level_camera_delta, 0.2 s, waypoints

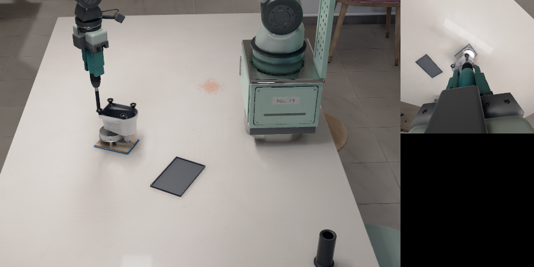R -298 822 1490, 0 100 0, -67 0 74, 35. Camera 1091, 0 57 82, 100 1 0

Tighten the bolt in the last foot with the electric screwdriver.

R502501499500500499465
